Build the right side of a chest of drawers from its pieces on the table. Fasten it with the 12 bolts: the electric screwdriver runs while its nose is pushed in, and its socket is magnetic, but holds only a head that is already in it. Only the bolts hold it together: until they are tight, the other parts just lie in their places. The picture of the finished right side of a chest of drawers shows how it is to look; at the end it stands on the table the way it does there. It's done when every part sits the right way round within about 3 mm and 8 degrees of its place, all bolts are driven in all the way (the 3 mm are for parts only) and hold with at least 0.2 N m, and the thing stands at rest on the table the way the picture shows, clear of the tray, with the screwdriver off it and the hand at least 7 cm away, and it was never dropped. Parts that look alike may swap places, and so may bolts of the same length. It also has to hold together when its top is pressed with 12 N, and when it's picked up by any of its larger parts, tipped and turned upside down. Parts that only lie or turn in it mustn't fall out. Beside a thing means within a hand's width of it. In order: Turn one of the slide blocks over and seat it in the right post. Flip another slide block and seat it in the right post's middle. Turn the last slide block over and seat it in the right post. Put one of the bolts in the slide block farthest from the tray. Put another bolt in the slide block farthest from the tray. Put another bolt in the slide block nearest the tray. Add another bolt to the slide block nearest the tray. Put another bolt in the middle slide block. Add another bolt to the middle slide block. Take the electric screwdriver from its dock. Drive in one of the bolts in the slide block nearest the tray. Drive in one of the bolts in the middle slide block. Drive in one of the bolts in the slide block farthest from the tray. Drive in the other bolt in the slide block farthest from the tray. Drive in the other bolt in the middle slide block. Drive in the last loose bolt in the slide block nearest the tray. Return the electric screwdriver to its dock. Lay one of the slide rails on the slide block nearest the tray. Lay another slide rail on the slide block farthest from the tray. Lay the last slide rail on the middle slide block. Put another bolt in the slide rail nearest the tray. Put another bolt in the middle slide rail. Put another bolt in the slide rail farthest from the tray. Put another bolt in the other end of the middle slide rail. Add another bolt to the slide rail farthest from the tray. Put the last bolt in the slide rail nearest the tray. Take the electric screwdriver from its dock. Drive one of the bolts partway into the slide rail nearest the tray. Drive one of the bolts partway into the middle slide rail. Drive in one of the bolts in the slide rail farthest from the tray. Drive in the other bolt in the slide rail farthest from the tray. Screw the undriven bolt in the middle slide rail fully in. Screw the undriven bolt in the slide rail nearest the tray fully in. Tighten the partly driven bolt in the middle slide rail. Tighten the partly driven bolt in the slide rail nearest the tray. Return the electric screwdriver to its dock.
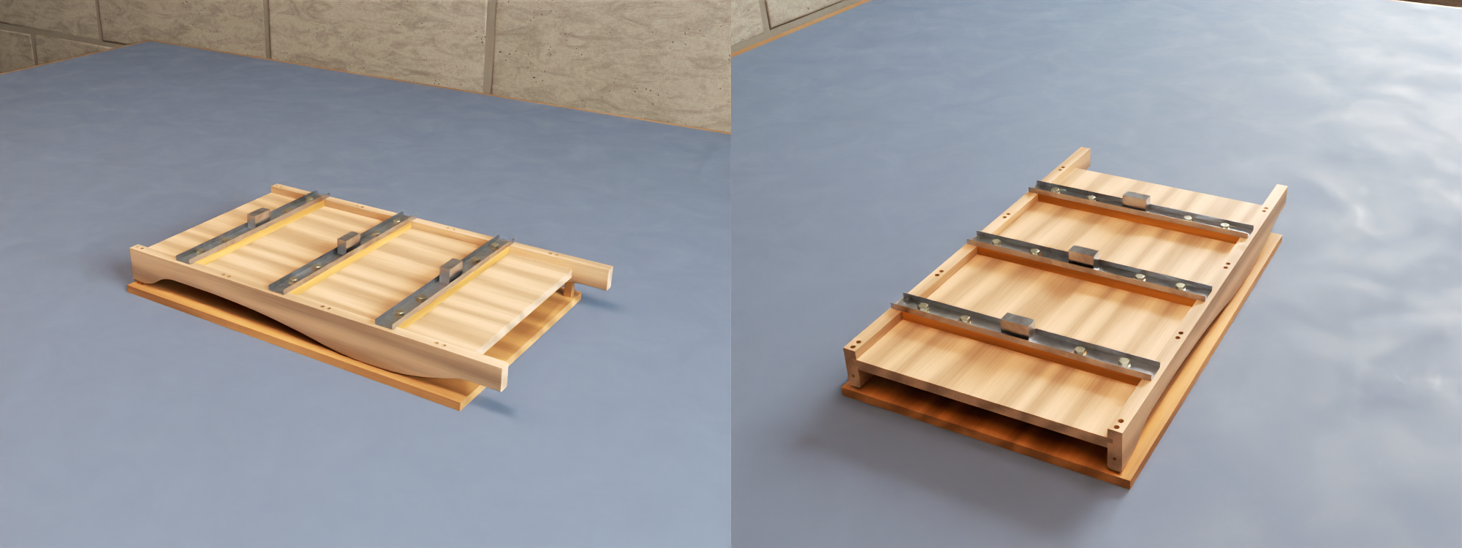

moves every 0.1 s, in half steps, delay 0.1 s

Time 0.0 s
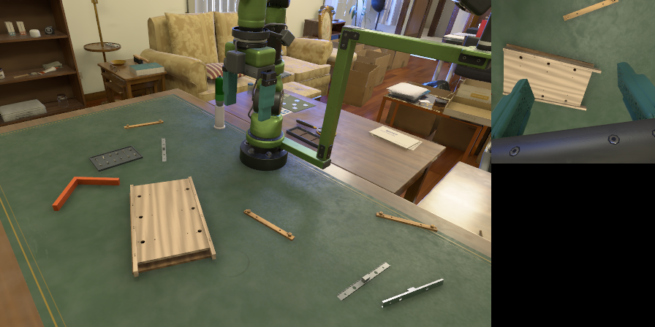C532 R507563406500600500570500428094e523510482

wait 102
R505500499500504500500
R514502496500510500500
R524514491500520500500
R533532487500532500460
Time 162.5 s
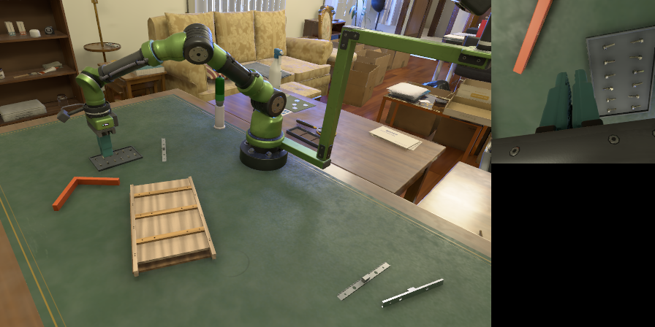C532 R402625457500600499434501575008e475540454

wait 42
R501504503
R502508508
R506518517
R509530528
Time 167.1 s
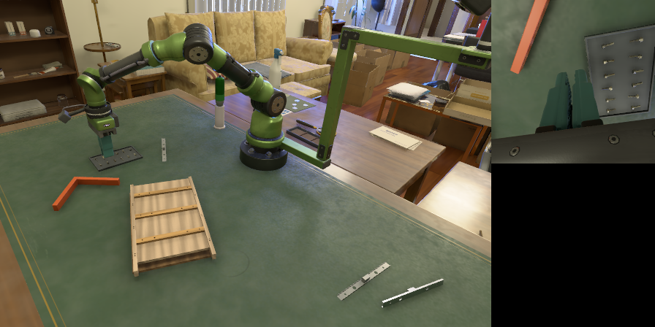C532 R403626458500600500434501575008e475540454

R509540533500502500500
R509544533
R510542527
R508534518
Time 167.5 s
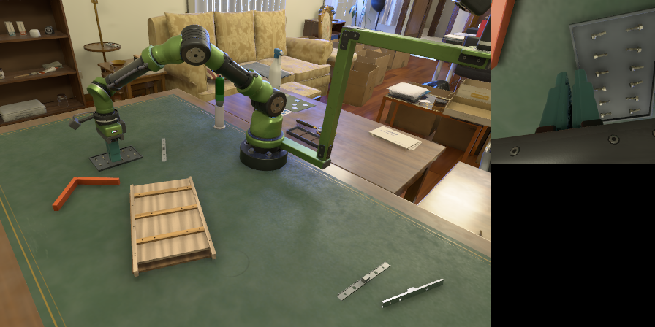C532 R405635465500600500435501576008e473541455

R503524511
R501516503
R500510500
R500506500
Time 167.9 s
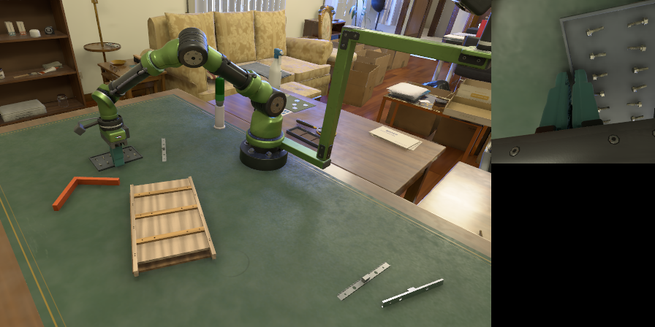C532 R405640466500600499435501576008e471543456

hold
hold
R500500500500500500492
hold
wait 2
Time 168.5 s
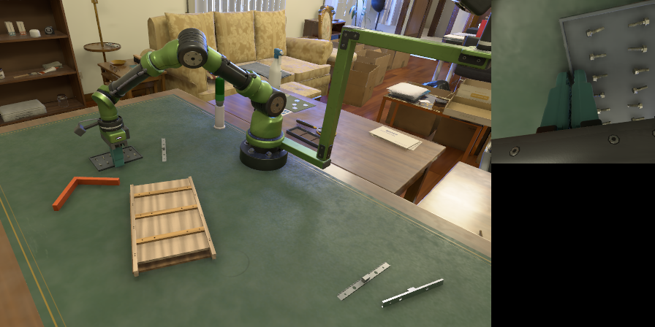C532 R405640467500600500435500576003e471543456

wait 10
R500500500500502500500
R500500500500504500500
R497500501500508500500
R495500504500512500500
R494500506500516500500
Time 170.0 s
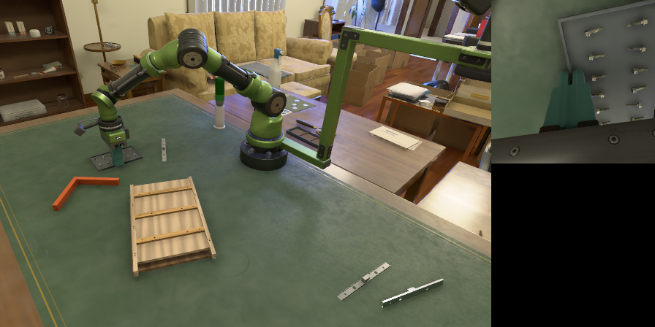C532 R405640467500600500436500577003e471543455

R492500509500520500500
R491500511500522500500
R489500515499526502500
R488500516501528503500
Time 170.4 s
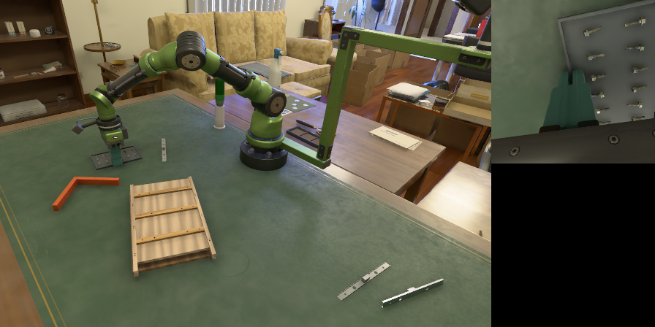C532 R404640467501600499445501584003e470545455

R488500516502528501500
R487500518502530501500
R489500519502528501500
R489500519502526501500
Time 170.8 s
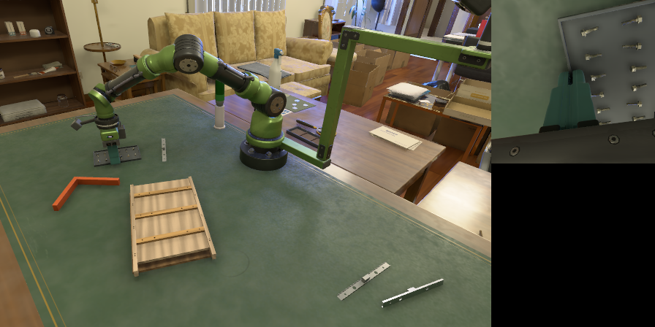C532 R401640470500600499461501592003e469547455

R490500517503526499500
R490502517502522501500
R491502516502518501500
R494502515502516501500
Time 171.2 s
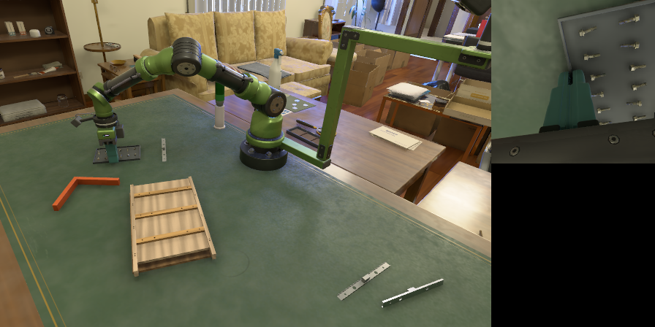C532 R400640471500600499472501596003e467549455

R495502513502514501500
hold
R497502510502508501500
hold
